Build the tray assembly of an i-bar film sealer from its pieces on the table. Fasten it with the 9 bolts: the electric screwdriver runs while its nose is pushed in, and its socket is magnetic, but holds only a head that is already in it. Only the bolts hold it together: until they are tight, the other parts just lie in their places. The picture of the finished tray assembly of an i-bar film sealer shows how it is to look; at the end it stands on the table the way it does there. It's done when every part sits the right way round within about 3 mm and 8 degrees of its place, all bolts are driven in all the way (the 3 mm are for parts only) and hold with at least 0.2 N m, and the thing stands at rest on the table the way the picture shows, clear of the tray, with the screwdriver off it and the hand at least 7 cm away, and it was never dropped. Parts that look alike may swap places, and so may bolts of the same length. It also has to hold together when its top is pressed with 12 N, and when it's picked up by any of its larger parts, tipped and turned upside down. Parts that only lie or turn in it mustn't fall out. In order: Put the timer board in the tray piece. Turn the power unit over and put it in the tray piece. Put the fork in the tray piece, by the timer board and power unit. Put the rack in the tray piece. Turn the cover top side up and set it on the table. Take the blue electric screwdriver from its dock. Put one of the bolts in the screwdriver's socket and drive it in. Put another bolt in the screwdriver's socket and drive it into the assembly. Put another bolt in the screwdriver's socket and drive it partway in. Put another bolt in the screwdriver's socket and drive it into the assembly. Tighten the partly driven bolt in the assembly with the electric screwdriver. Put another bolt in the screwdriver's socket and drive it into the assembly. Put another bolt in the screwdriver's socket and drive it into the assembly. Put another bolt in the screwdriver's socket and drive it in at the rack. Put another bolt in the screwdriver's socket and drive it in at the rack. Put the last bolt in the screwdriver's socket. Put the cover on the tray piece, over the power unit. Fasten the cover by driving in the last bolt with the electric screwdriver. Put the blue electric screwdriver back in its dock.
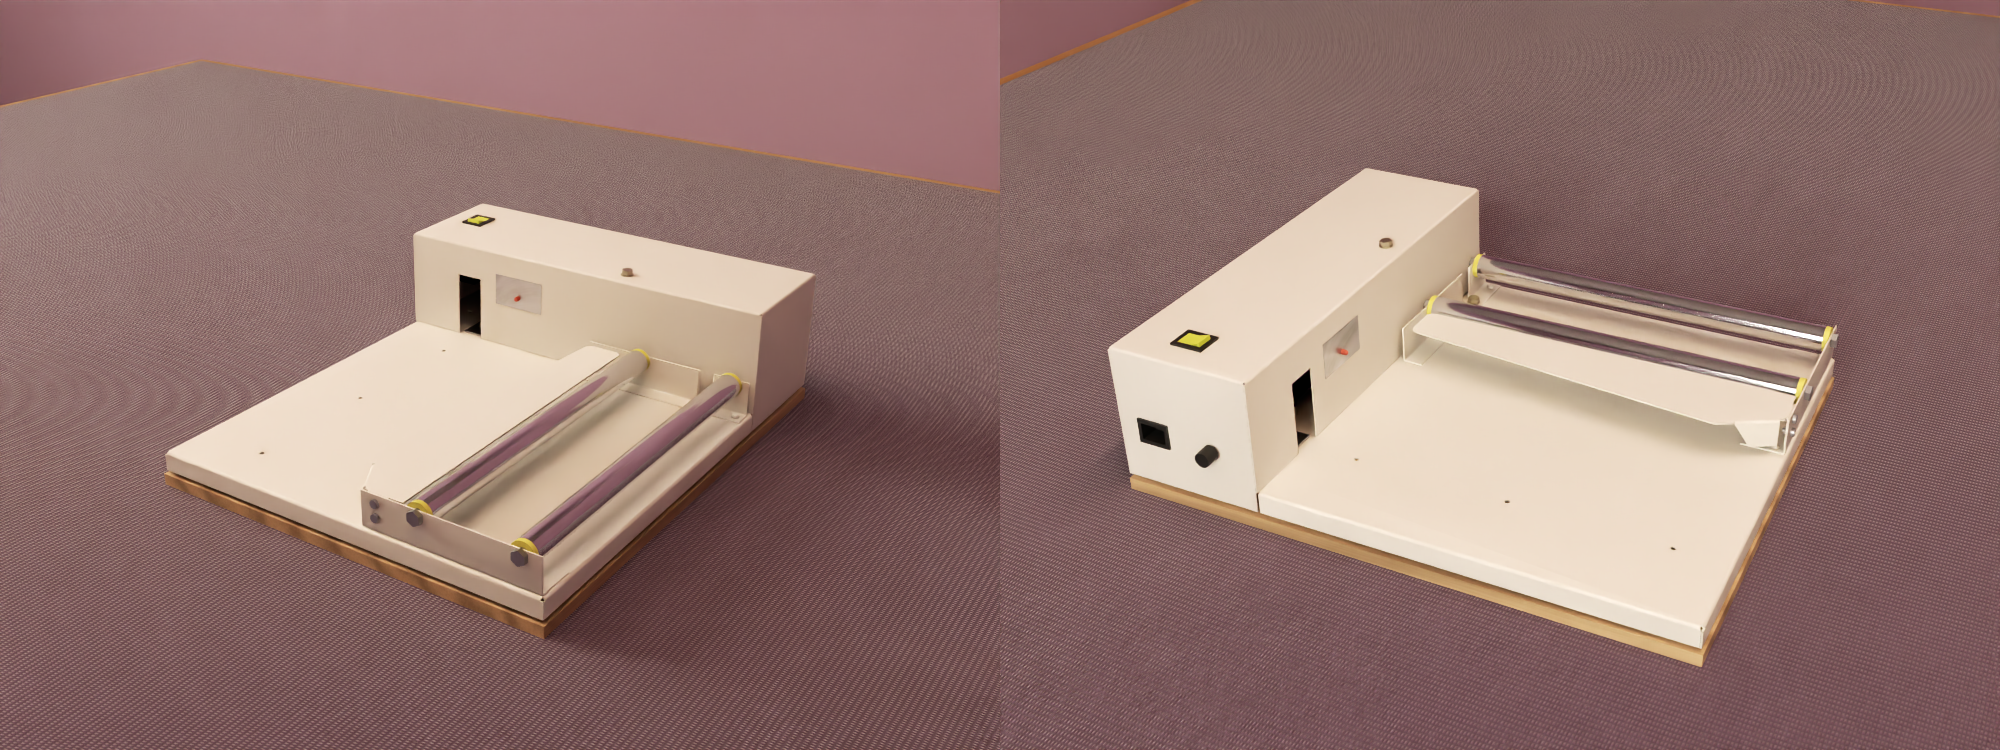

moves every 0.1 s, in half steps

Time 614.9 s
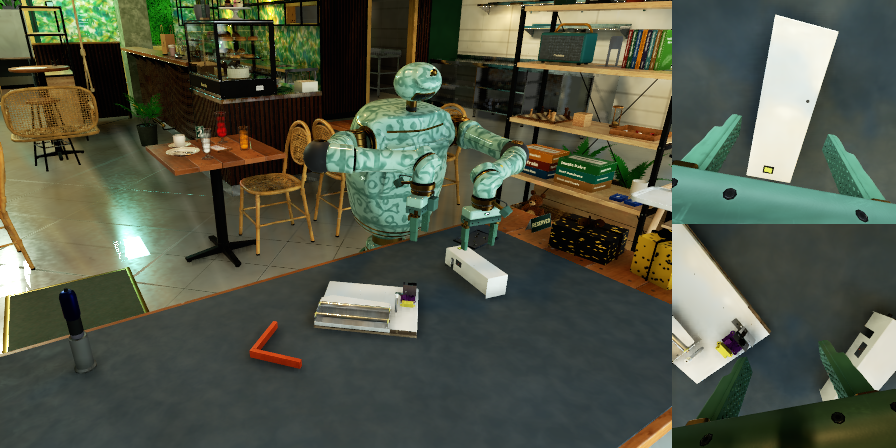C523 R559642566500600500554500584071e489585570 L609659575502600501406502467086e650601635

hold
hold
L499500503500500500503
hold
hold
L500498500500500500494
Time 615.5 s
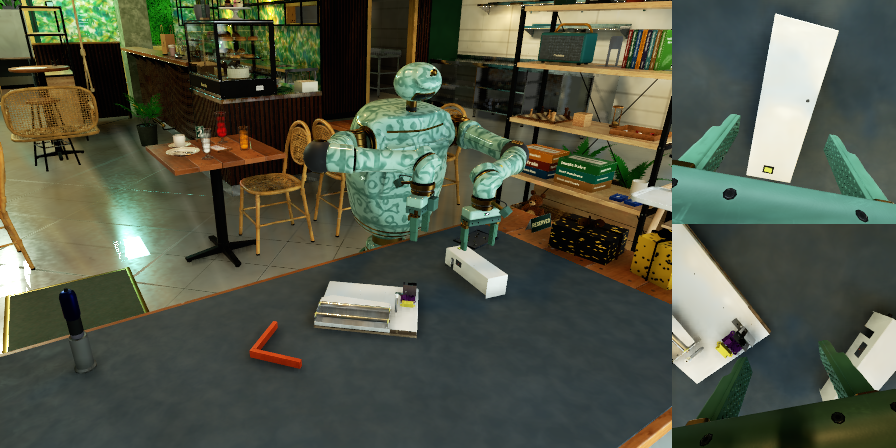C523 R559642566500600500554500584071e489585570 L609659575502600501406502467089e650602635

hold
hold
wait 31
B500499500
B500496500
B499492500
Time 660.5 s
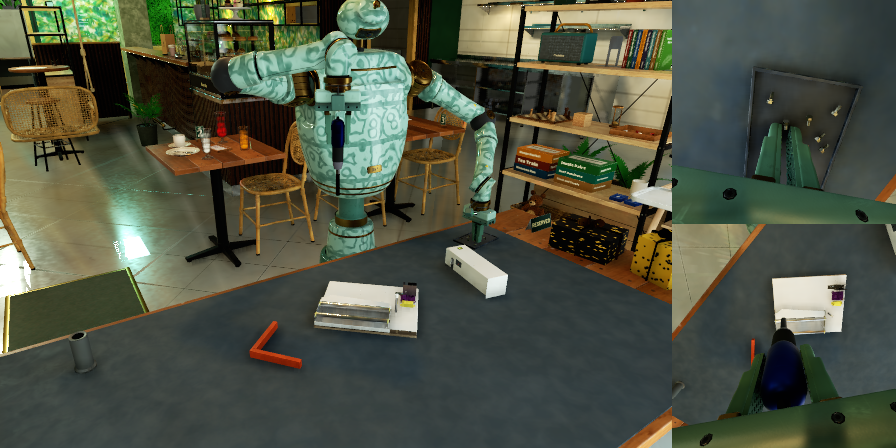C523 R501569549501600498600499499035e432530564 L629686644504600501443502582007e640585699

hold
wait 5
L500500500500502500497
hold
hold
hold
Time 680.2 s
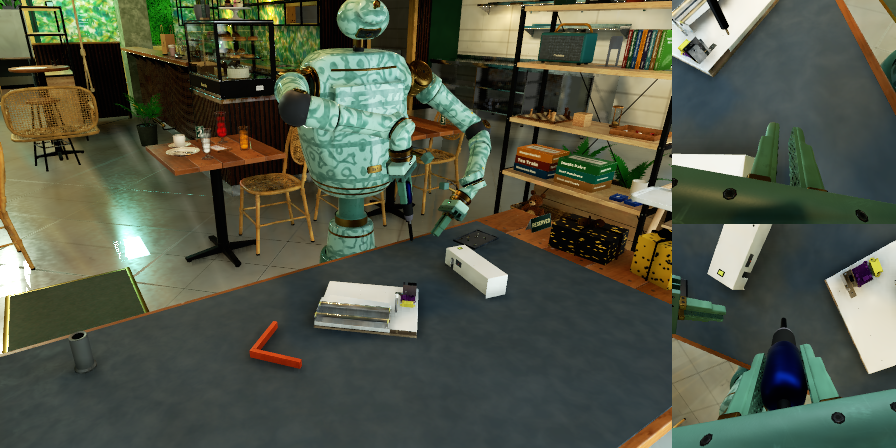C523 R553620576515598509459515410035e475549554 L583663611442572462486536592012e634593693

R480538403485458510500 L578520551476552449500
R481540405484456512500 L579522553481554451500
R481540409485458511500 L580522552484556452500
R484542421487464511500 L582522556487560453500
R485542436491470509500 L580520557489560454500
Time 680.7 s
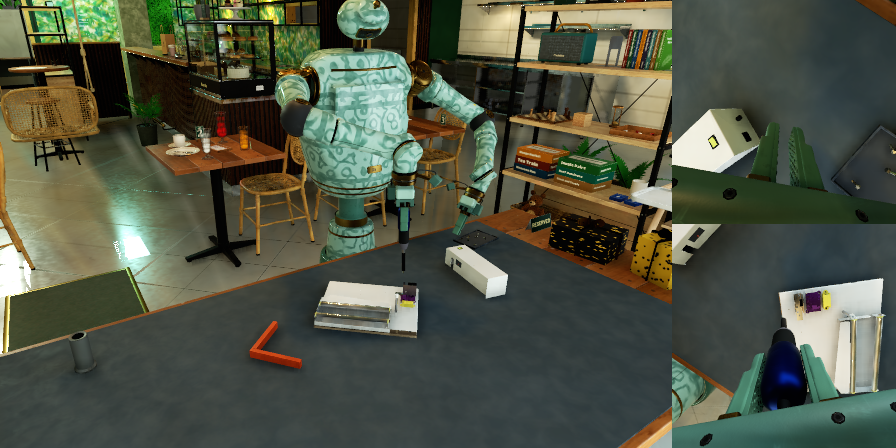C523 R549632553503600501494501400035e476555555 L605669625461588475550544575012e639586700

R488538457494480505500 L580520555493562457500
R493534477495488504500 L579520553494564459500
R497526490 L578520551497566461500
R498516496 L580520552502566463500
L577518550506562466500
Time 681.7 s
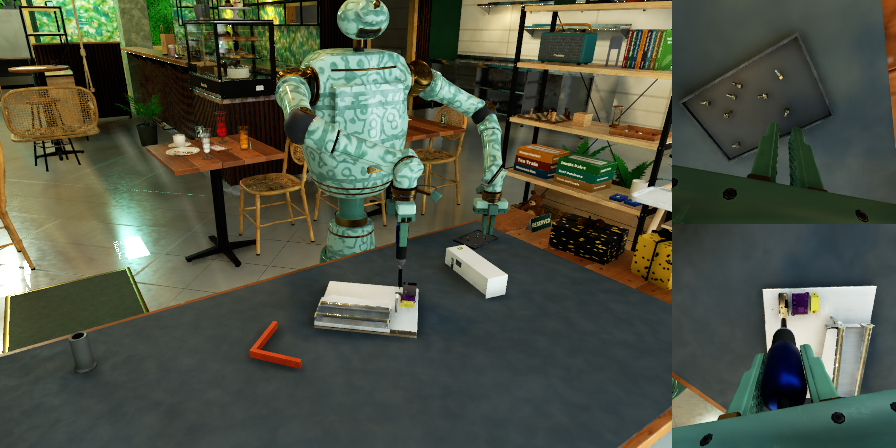C523 R547639548500600499502499400035e478561556 L639680648498600497600502495012e642579706

L502506504
hold
L500500500500500500500
hold
hold
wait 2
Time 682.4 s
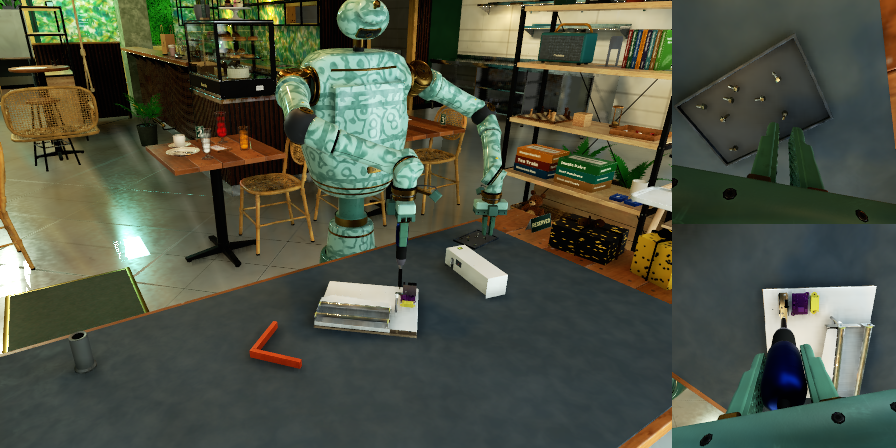C523 R547639548500600499502499400035e478560556 L640680648498600497600502495012e641580705

hold
hold
hold
hold
hold
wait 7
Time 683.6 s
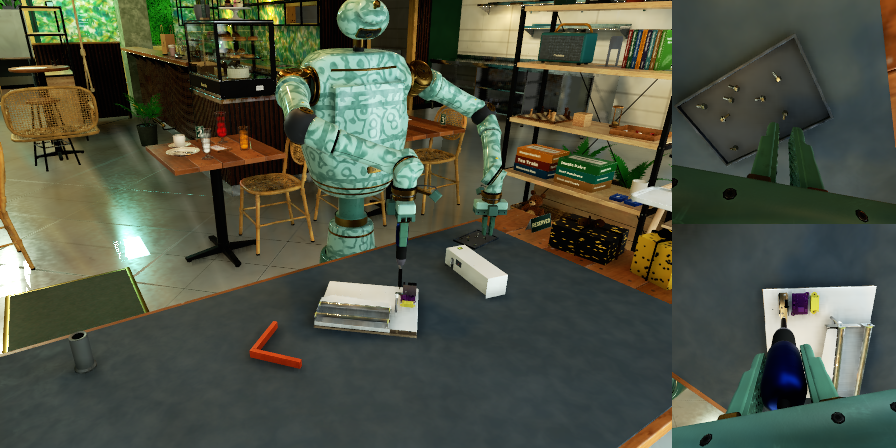C523 R547639548500600499502499400035e478560556 L640680648498600497600502495012e641580705

hold
hold
hold
hold
hold
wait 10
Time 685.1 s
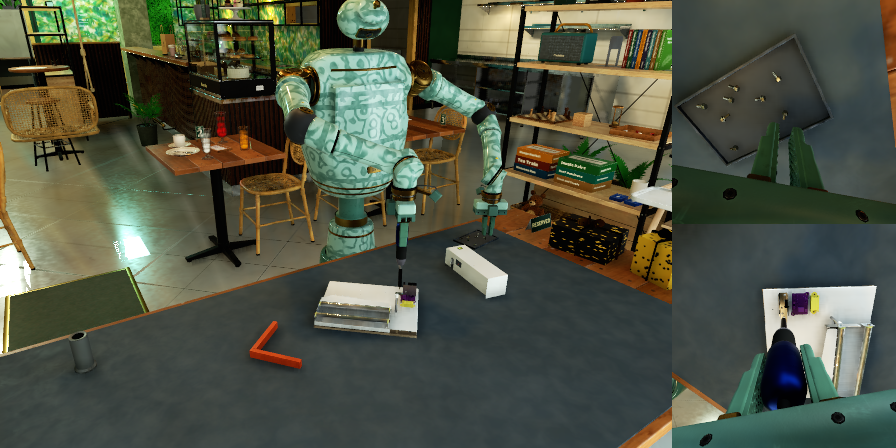C523 R547639548500600499502499400035e478560556 L640680648498600497600502495012e641580705

hold
hold
hold
hold
hold
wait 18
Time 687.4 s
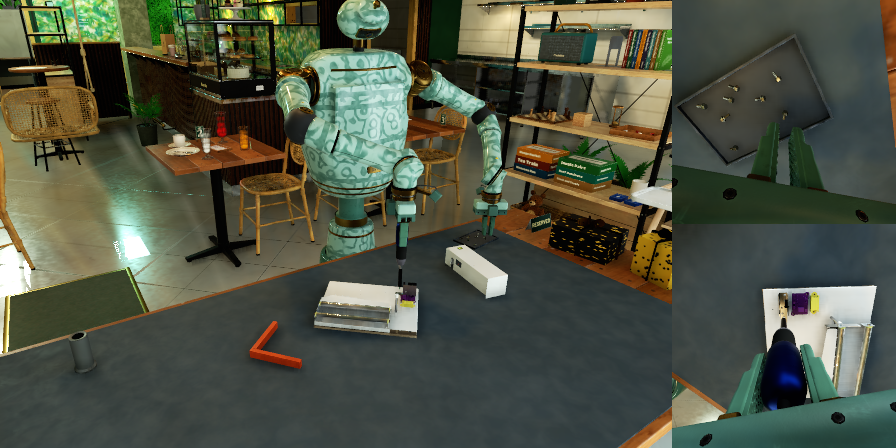C523 R547639548500600499502499400035e478560556 L640680648498600497600502495012e641580705

hold
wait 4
L498498501500500500497
R501500502 L498502501500500500509
R501502502 L498506501500500500497
R499504503 L498508501500500500497
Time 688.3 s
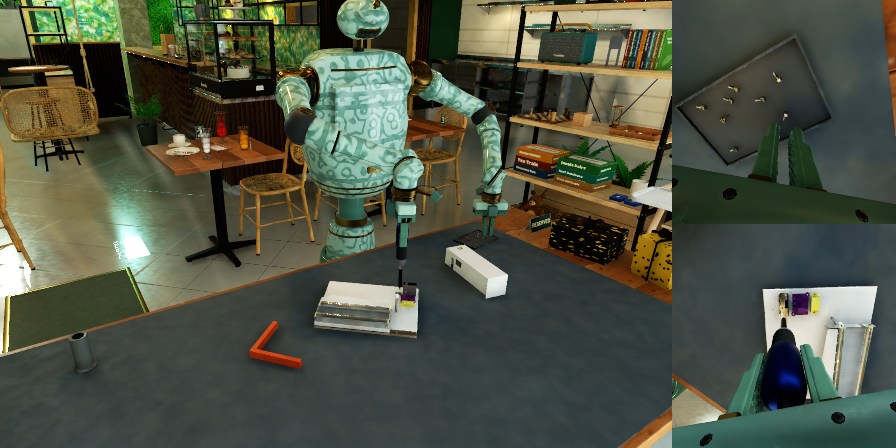C523 R547640548500600499502499400035e478561556 L639681648498600497600502495009e641580705

R498504501 L498508501
R498504501 L499508503
R500504500 L499510503500498500500
R501504502 L499510503
R501504502 L499510503
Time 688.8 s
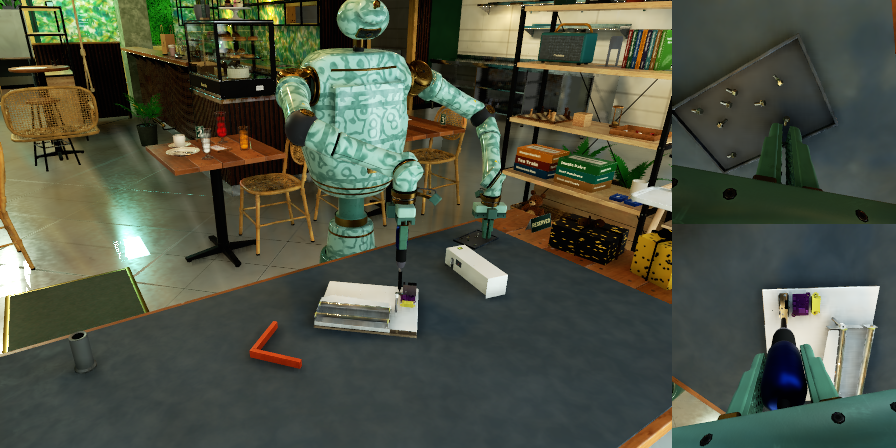C523 R547642548500600499501499400035e478562556 L639684648498600497600502495006e641582705

L498510501
R498502501 L500508500
L500504500
R498500501
R500500500
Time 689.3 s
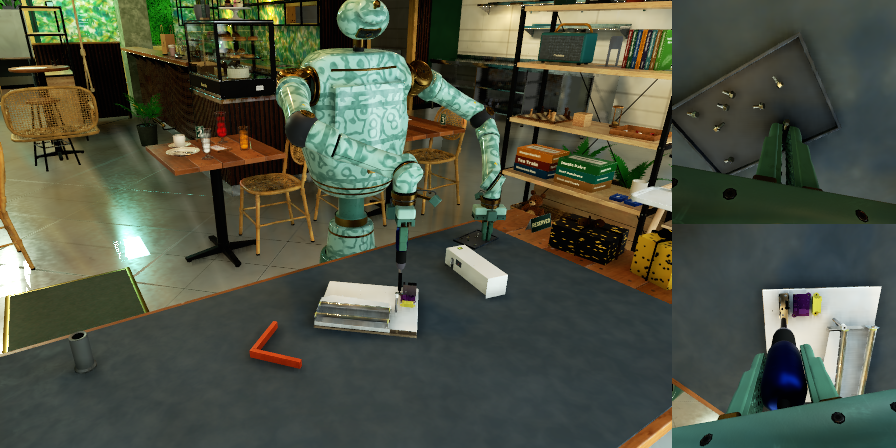C523 R547643548500600499502499400035e478563556 L639686648498600497600502495006e640583704

R500502500
R501502502
R498498501
hold
R500498500
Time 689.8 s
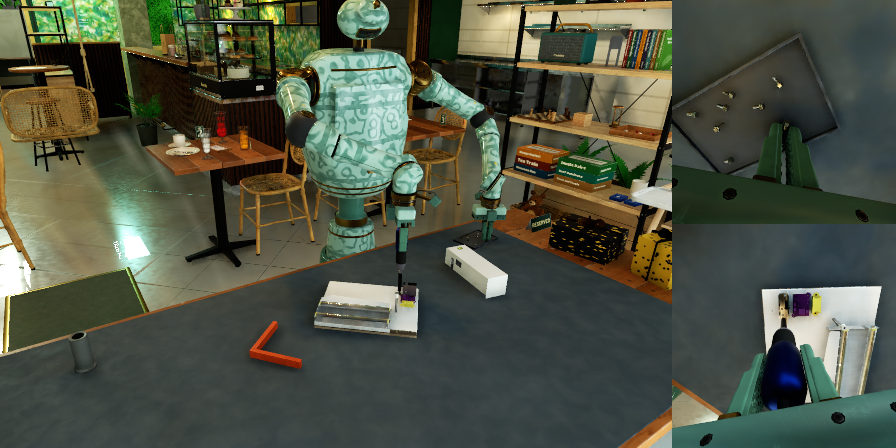C523 R547643548500600499502499400035e478563556 L639686648498600497600502495006e640583704

hold
hold
hold
hold
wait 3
R497498499
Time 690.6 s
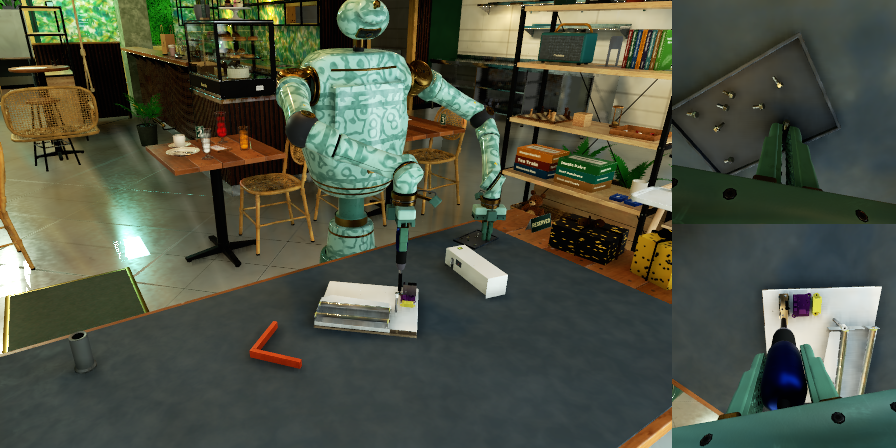C523 R547643548500600499502499400035e479563556 L639686648498600497600502495006e640583704

hold
hold
R502498499
R503498501
R504498503
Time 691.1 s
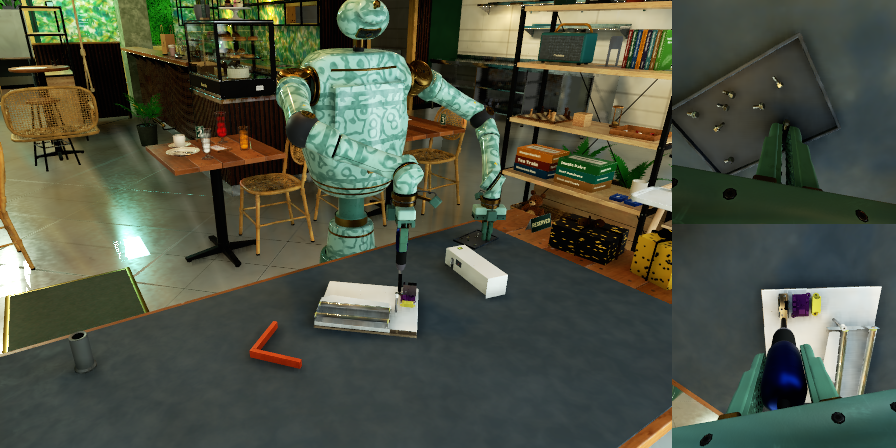C523 R547644548499600499501499400035e479563556 L639686648498600497600502495006e640583704

R502498504
R500498504
R497498504
R497498504
R496498502
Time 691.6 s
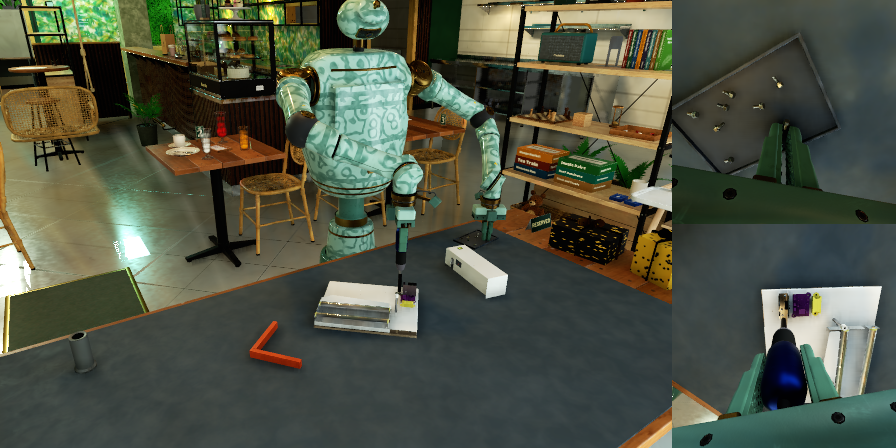C523 R547644548500600498502498400035e479563556 L639686648498600497600502495006e640583704

R496498500
R497498499
R499498498
R501498497
R504500498
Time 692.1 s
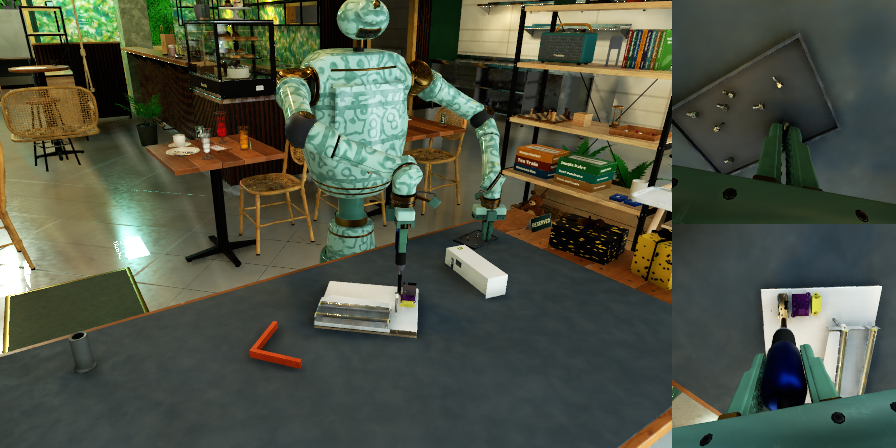C523 R547644548500600499502499400035e478563556 L639686648498600497600502495006e640583704

R503500501
R500498504
hold
hold
hold
hold
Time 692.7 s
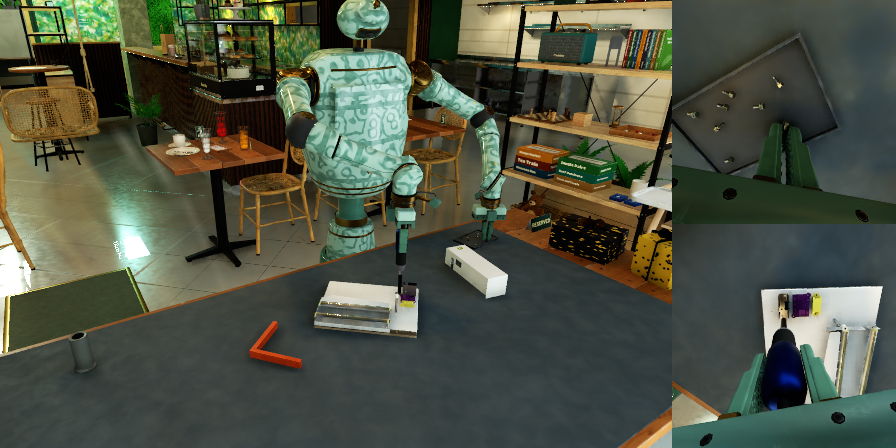C523 R547644548500600499502499400035e479563556 L639686648498600497600502495006e640583704

Re486538509
hold
hold
R500502500 L498500501
R503506501 L500504500500500500497
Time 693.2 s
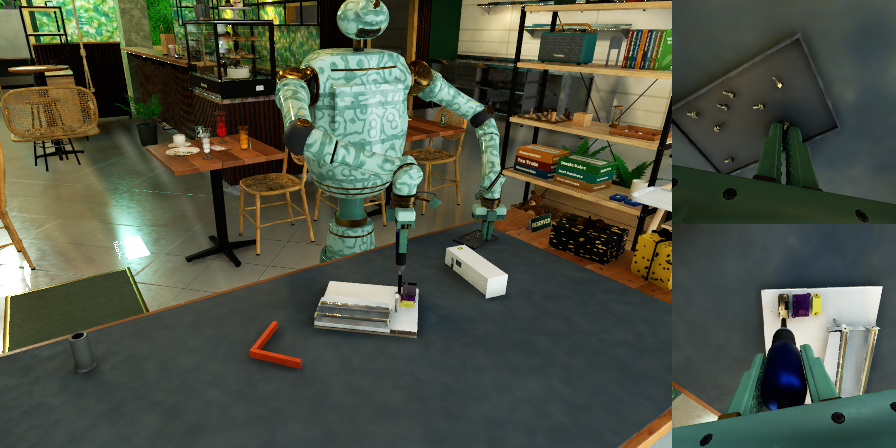C523 R547644548500600499501499400035e477568558 L639686648498600497600502495006e640583704

R503508501
R501510502
hold
hold
R501508502
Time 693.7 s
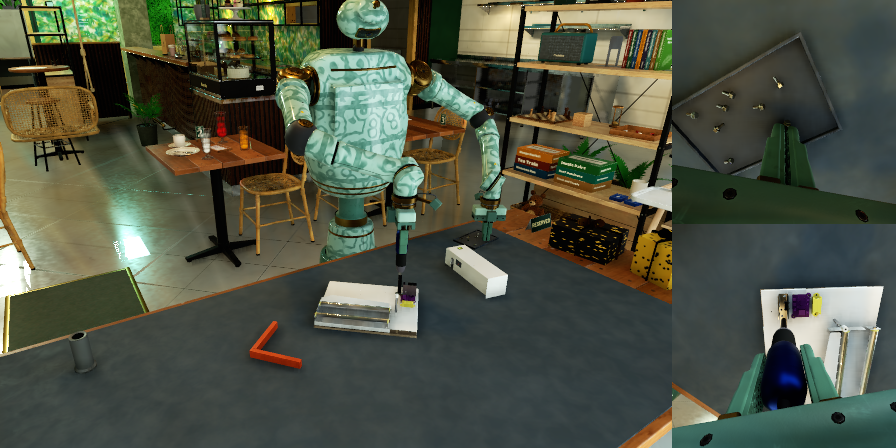C523 R547645548499600499501499400035e478569558 L639686648498600497600502495002e640583704

hold
R499506503
hold
L500496500
R501508502 L500492500
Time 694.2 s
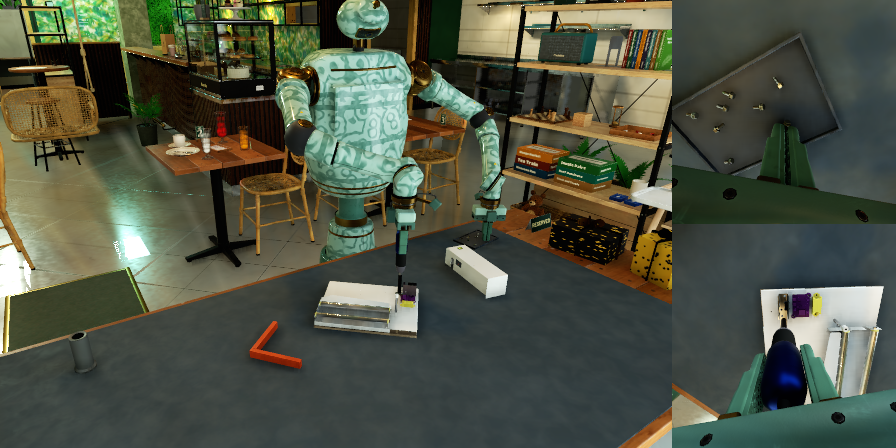C523 R547645548499600498501498400035e478569558 L639686648498600497600502495002e640583704

L500482500
R501508502 L499472498
L501472497
L501478497
L500488500
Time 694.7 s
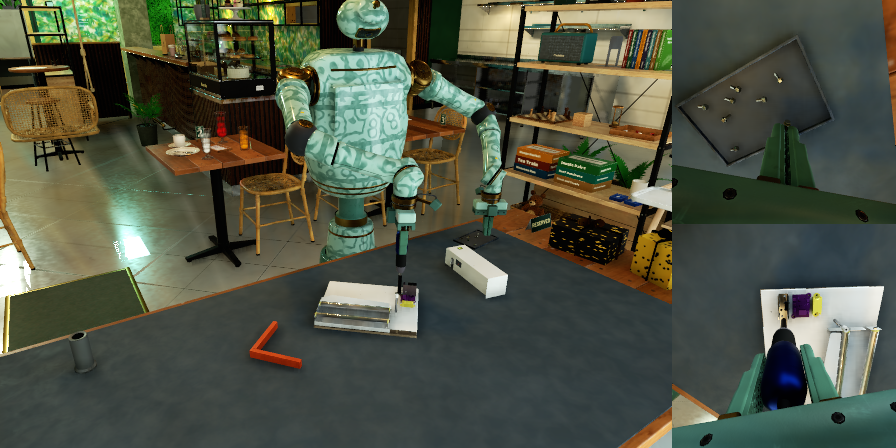C523 R547646548499600498502498400035e478569558 L639680648498600497600502495002e641580706

hold
R500508500 L500498500
hold
hold
R501508502
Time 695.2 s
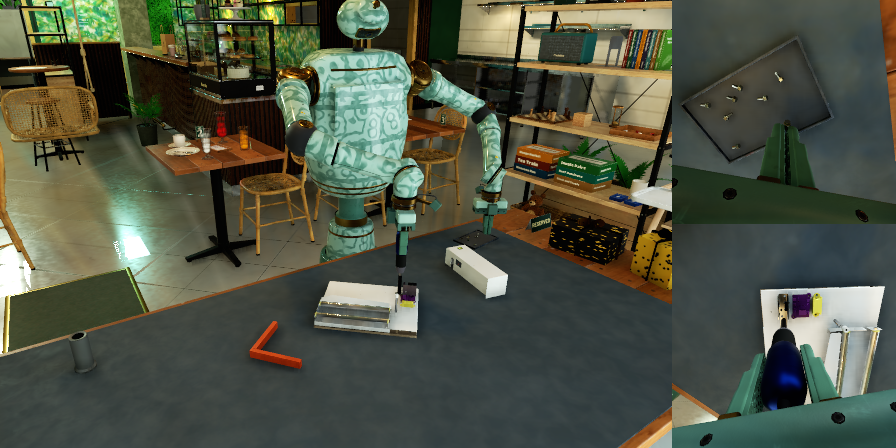C523 R547646548499600499501499400035e478569558 L639679648498600497600502495002e642579706

hold
hold
hold
hold
hold
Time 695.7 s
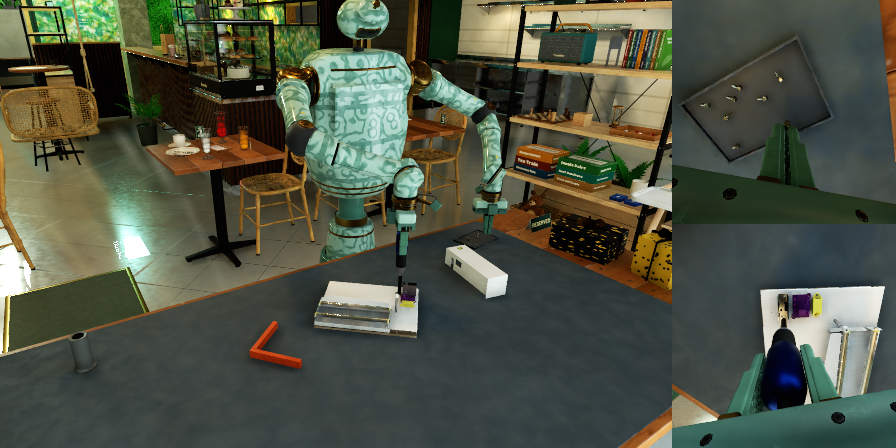C523 R547646548499600499502499400035e478569558 L639679648498600497600502495002e642579706

hold
hold
hold
hold
hold
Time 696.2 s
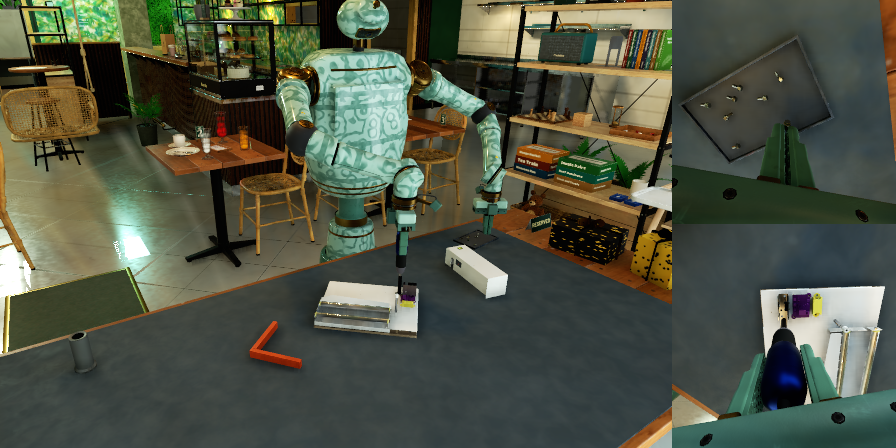C523 R547646548499600498502498400035e478569558 L639679648498600497600502495002e642579706

hold
R501506502501502497500
hold
hold
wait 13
L499500498500498500500
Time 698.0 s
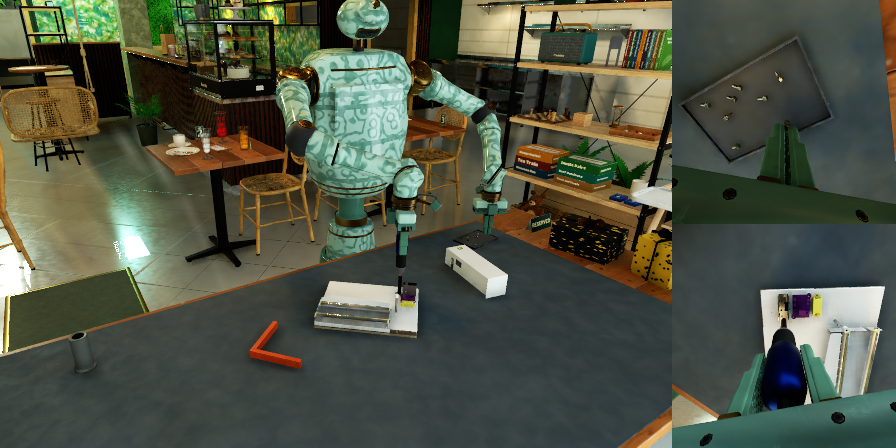C523 R547646548499600499502499400035e478569558 L639679648498600497600502496002e642579706

R501504502 L490498494497492504500
R501498502 L478496486497482508500
R500490500 L462492476496468515500
R500480500 L444488462493454523500
R501462502 L428484452492440530500
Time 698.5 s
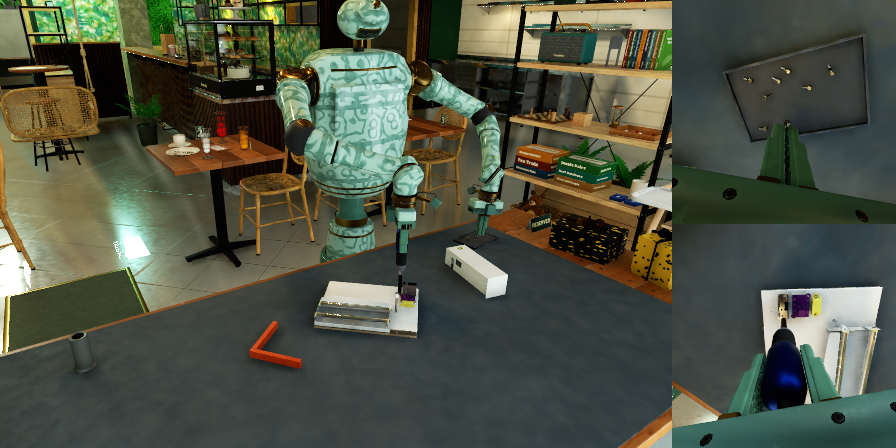C523 R547644548500600499502499400035e477568558 L631678643489599492597513518002e641581705

R498448505501498497500 L422480449495434536500
R488446517501494497500 L417480447498432538500
R479448530503488496500 L413480444502430541500
R471456550504480494500 L413480444505432544500
R466464567505472491500 L412482445509434547500
